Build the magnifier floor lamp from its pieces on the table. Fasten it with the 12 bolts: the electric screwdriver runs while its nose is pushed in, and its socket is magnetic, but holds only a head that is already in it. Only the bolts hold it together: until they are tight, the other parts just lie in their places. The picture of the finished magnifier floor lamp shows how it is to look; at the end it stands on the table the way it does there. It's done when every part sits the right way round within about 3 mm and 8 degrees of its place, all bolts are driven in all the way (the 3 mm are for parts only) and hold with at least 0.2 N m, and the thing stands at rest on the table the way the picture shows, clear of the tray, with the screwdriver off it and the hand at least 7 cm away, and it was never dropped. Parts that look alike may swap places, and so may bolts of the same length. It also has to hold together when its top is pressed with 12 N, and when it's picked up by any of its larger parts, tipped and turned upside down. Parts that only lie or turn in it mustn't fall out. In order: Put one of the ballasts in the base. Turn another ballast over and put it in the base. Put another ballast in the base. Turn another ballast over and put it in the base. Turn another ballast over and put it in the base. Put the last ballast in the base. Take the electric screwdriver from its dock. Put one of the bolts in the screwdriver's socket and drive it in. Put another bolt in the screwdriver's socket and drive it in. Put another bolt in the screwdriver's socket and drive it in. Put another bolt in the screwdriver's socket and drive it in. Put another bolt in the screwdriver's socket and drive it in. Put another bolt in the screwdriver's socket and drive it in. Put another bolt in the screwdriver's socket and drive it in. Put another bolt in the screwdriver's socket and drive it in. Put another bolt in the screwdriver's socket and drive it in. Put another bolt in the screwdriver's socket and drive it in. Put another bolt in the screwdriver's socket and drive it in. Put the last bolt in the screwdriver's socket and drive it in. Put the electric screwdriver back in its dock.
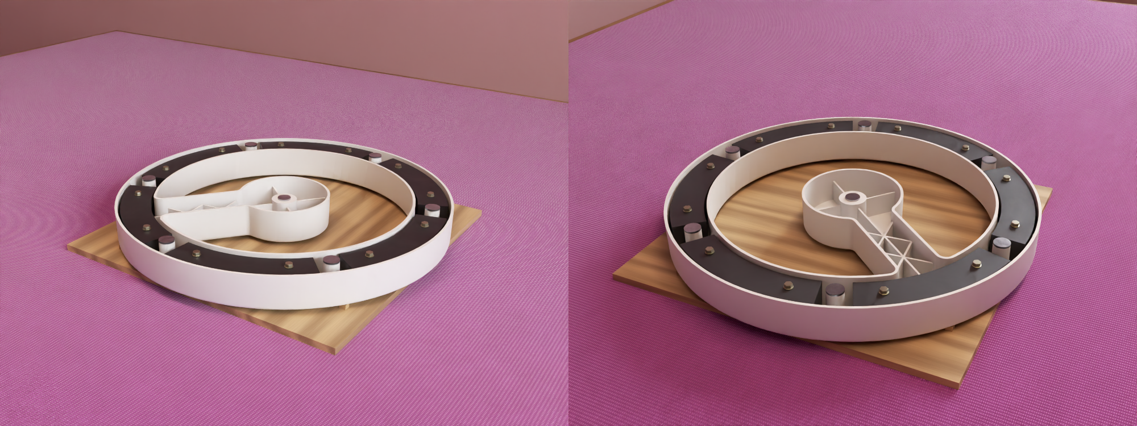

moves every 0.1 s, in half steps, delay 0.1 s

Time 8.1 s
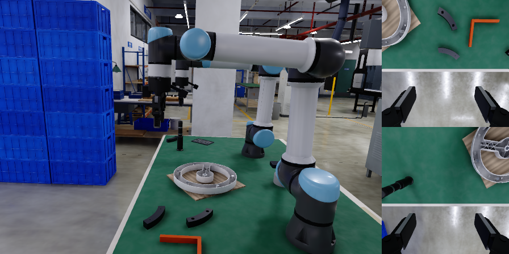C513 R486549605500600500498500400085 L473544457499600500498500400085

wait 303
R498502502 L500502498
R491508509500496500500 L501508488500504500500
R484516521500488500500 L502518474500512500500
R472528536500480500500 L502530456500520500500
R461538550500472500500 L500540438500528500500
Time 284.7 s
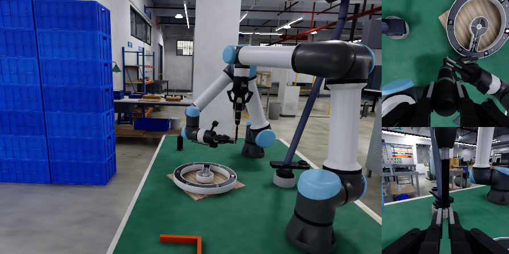C513 R557589568586501449449499414008 L561544564499600501400499502029

R469508553496486518500 L486498483
R467512575496482526500 L464506472
R469516591493478533500 L443516464
R471520598493474535500 L419522462
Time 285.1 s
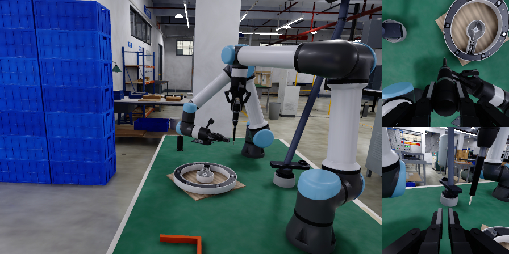C513 R550592583590515459460487409008 L554546559499600501400499502029

R472522600492472537500 L403526463500500502500
R474524604492472537500 L397530464
R476526606494472538500 L399530466
R474524608494472538500 L401530466
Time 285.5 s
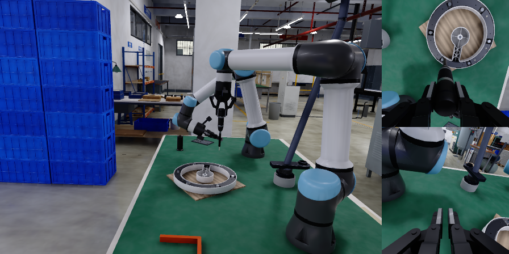C513 R544597605589538474483474405008 L533552551499600501400499502029

R472522606494472538500 L403528467
R476522602494472538500 L403528465
R478524600494470540500 L401528462
R472524600494470540500 L405528461
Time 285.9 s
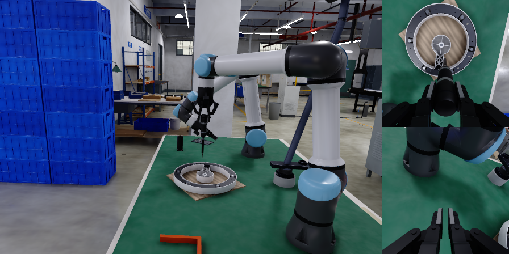C513 R540601625581557486506468405008 L514558544499600501400499502029

R466522603494472538500 L409528461
R468522605494472538500 L413528464
R472522606494472540500 L421528468
R472520606494472540500 L436532474
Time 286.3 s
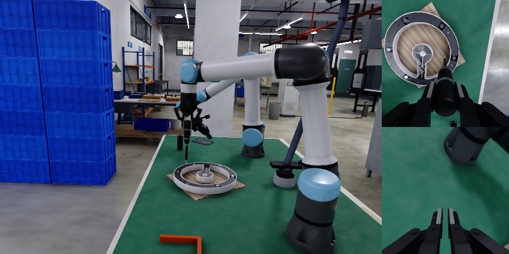C513 R532607650561579497536469412008 L492565535499600501400499502029

R472518606494472540500 L456536480
R470520608496472540500 L477532490
R468524607496474540500 L494522495
R466526607494474540500 L500512500
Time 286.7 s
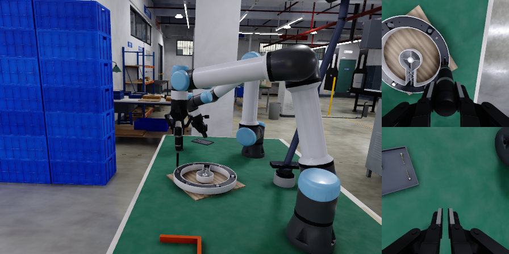C513 R526612673537593501559478423008 L486572532498600501400498502029

R466526603494472540500
R469524595496472538500
R474524584497476536500
R482528563497480530500
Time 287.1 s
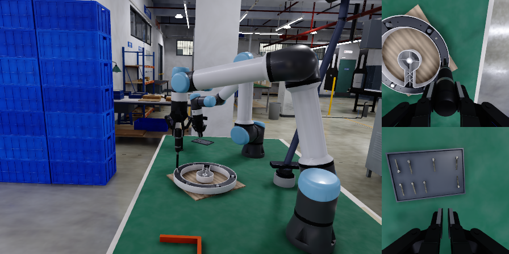C513 R519617694511599501577492436008 L486573533498600501400498502029

R490530539498486522500
R496526518499492514500
R499520506499496508500
R500510500
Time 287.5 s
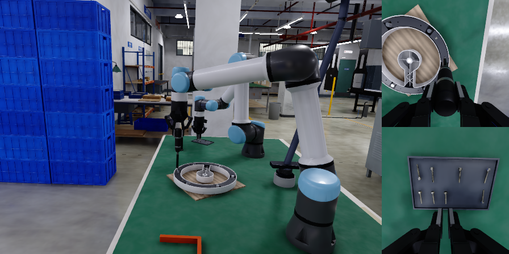C513 R518622699500600499582499442008 L486573533498600501400498502029

hold
hold
hold
hold
hold
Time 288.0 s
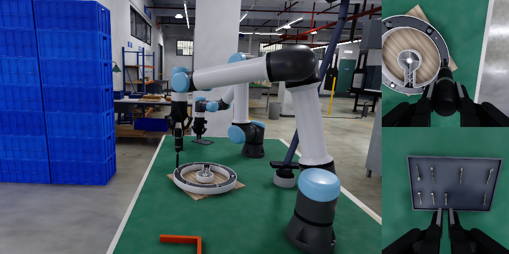C513 R518623699500600500582500442008 L486573533498600501400498502029

hold
hold
hold
hold
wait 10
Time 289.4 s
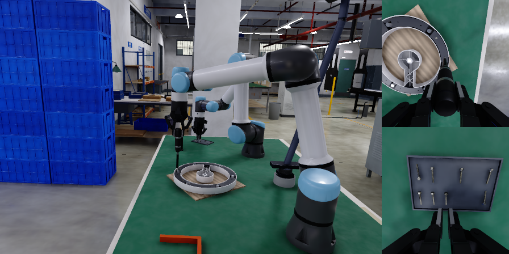C513 R518623699500600500582500442008 L486573533498600501400498502029

hold
hold
hold
hold
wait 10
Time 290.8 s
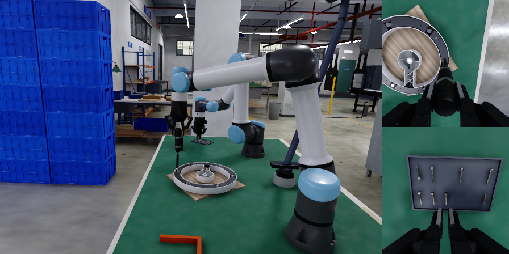C513 R518623699499600500582500442008 L486573533498600501400498502029

hold
R500502500 L500500500
R502504502 L500502500
R504506502 L502506500
R504508502 L502508500
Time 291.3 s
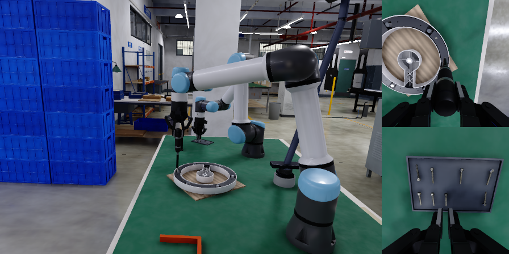C513 R518623700500600499582500442008 L486574533498600501400498502029

R504510504 L502508500
R504510504 L502508498
R506510505 L500508498
R506510505 L500506500
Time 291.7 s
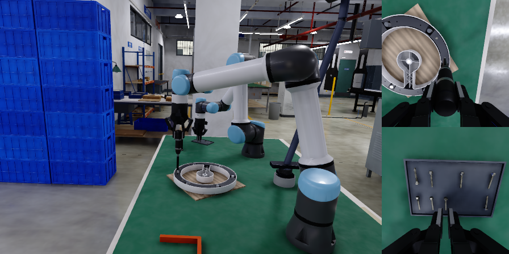C513 R519626701500600499582500442008 L486576532498600501400498502029

R504510502 L500504500
R502510502 L500502500
R502510502 L500502500
R500510500
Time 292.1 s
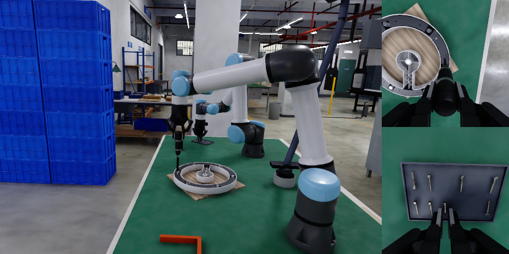C513 R520628701500600499582500442008 L486577532498600501400498502029

R500508500
R500504500
R500502500
hold
hold
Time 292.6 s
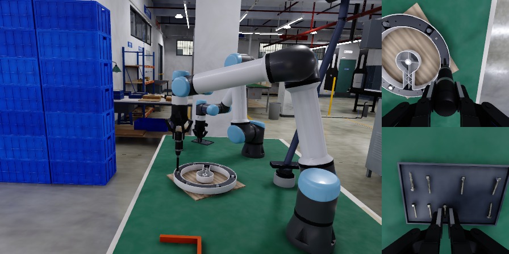C513 R520629701500600500582500442008 L486577532498600501400498502029

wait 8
R500500500500498500495
hold
R500500500500500500494
hold
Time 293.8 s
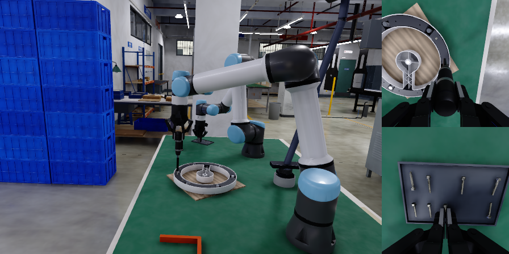C513 R520629701500600500582500443001 L486577532498600501400498502029

hold
R500494500 L500500500
R500484500 L500502500
R500470498503504494500 L500506500
R503456492503508488500 L500508500
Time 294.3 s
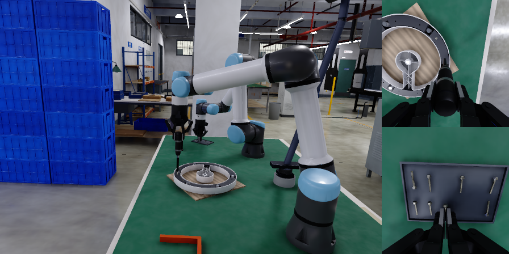C513 R520626701501600500581499442001 L486578532498600501400498502029

R508452475504514480500 L500510500
R514454455504518474500 L500508500
R520464436505520468500 L500508500
R526474420505520466500 L500508500
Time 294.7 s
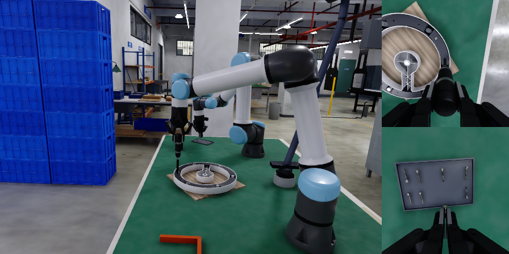C513 R523616692518598503572489432001 L486579533498600501400498502029

R529482410505522466500 L500510500
R529480406505522466500
R529480404505522466500 L500508500
R527482406505522466500
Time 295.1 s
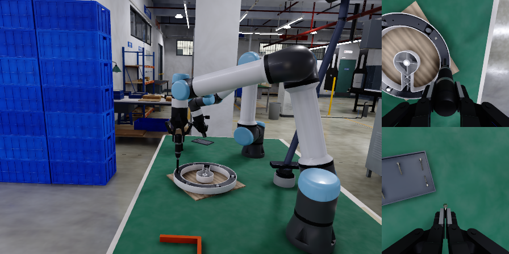C513 R529612672541591503556478421002 L486580533498600501400498502029

R527482408503522466500
R529482406503524466500 L500508498
R529482406505524468500
R527480406505524466500 L500508500
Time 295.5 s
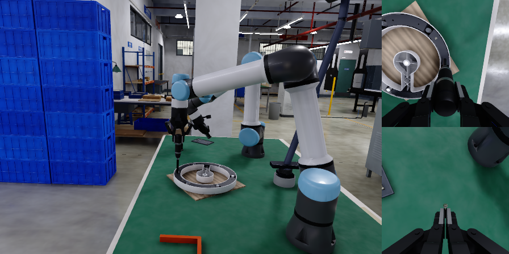C513 R535608652561579499537471412002 L486580533498600501400498502029

R527480404503524466500
R527480404503524466500
R529482404503524466500
R527482406503524466500 L500508498
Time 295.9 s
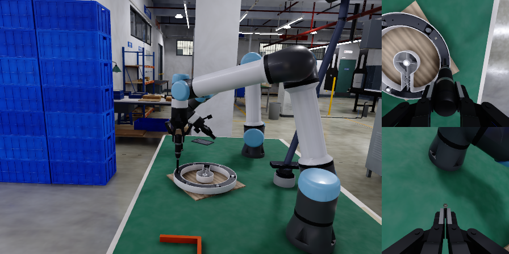C513 R541603632577563491514469406002 L486580533498600501400498502029

R527480406505524466500
R527480404505524466500 L500508500
R527480406505524466500 L500508500
R527480406505526466500
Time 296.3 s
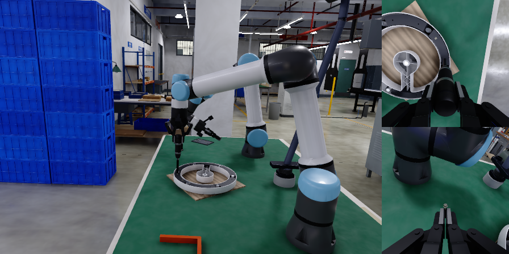C513 R547599612588544480492473404002 L486581533498600501400498502029

R525480406505526466500
R525480404505524466500 L500508500
R525480404505524466500
R525480404505526466500
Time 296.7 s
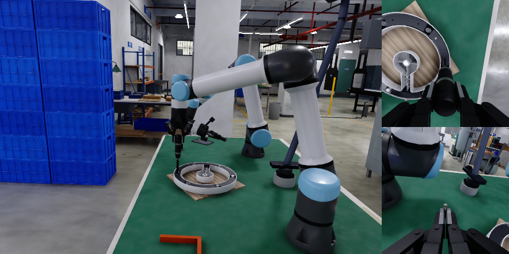C513 R552594591591524468471483406002 L486581533498600501400498502029

R523480406505526468500 L500508498
R523482410505524468500
R520484420505522472500 L500508500
R516488437504518478500
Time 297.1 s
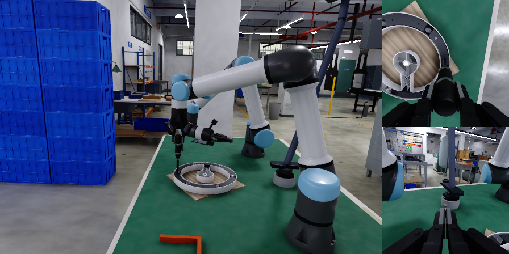C513 R557591574589507455456494411002 L486581533499600501400499502029

R510492459501514486500 L500508500
R504496478501508492500
R501500490500504496500 L500510500
hold
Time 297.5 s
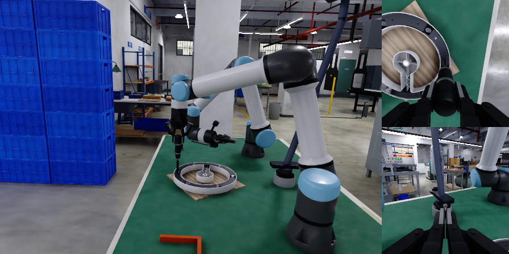C513 R559589566586500449449500414002 L486581533499600501400499502029

hold
L500508498
hold
hold
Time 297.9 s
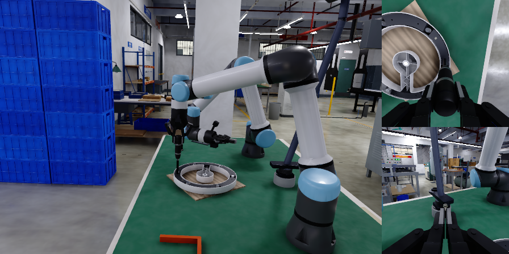C513 R559589566586500448448500414002 L486581533499600501400499502029

hold
L500510500
hold
hold
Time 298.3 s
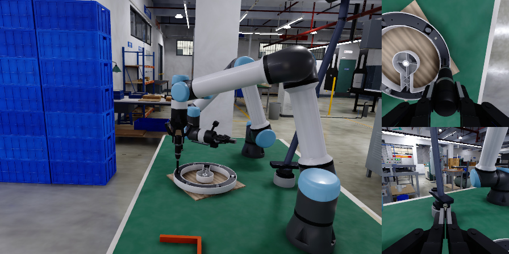C513 R559589566586500448448500414002 L486582533499600501400499502029

hold
hold
hold
hold
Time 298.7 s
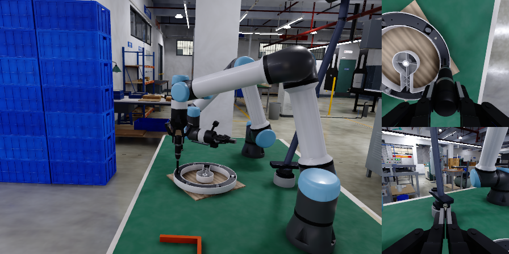C513 R559589566586500448448500414002 L486582533499600501400499502029

L500510498
hold
hold
hold
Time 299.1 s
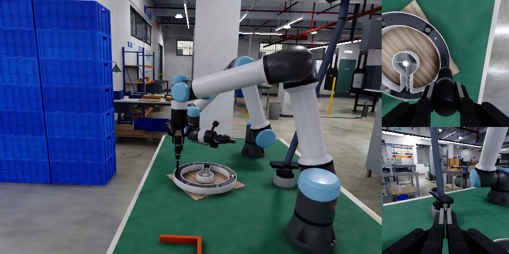C513 R559589566586500448448500414002 L486582533499600501400499502029

L500510500
hold
hold
hold
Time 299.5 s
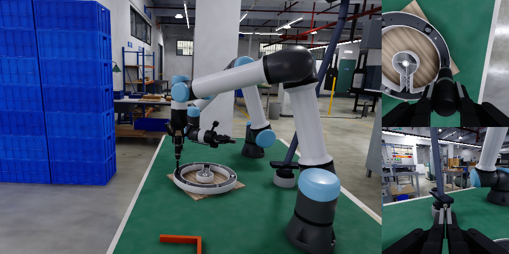C513 R559589566586500448448500414002 L486582533499600501400499502029

hold
hold
hold
hold
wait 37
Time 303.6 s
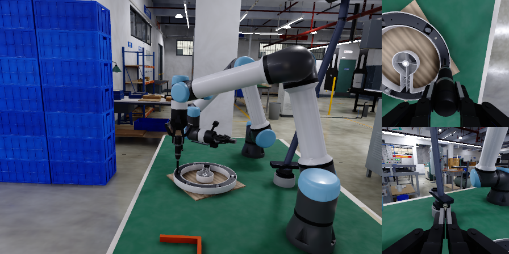C513 R559589566586500448448500414002 L486582533499600501400499502029

hold
hold
hold
R500500500500500500507 L502504498
L502494498
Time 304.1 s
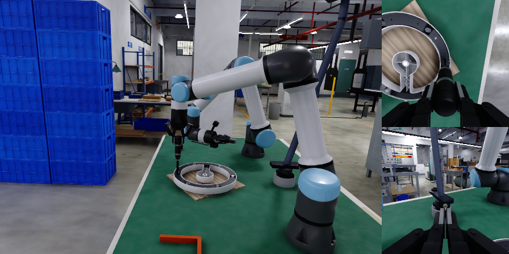C513 R559589566586500448448500414002 L486582533498600501400498502029

L502484500
L512468503
L525448508
L542442518
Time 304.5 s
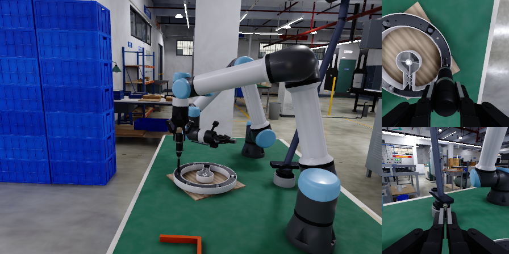C513 R559589566586500448448500414002 L489575533498600501400498502029

L562448528
L575450533
L585452536
L589452539
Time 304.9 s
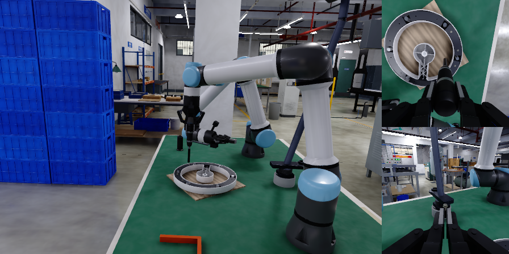C513 R559589566586500448448500414002 L505565540498600501400498502029

L589452541
L587450540
L586446542
L586448542
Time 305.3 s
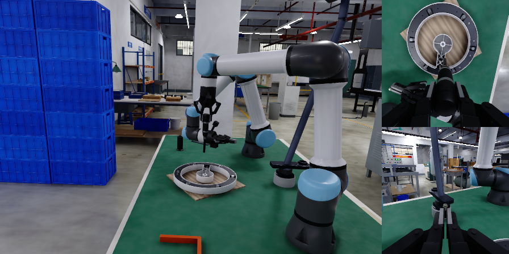C513 R559589566586500448448500414002 L524554549498600501400498502029

L587450540
L585454538
L587456540
L585458540
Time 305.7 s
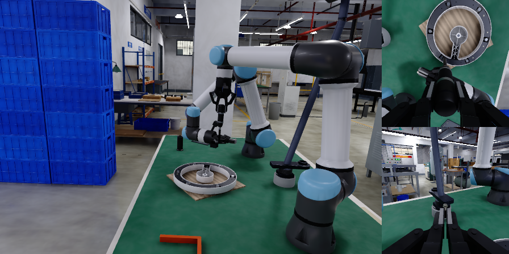C513 R559589566586500449449500414002 L540545556498600501400498502029

L581458540
L569468533
L554488525
L535506515
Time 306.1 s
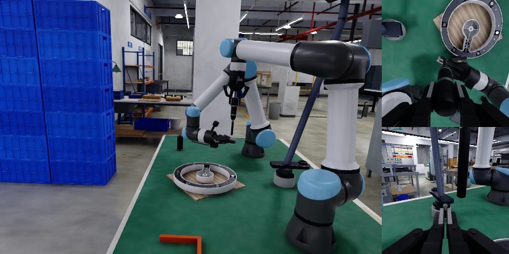C513 R559589566586500448448500414002 L558537564498600501400498502029

L517516508
L508514503
hold
L500500500
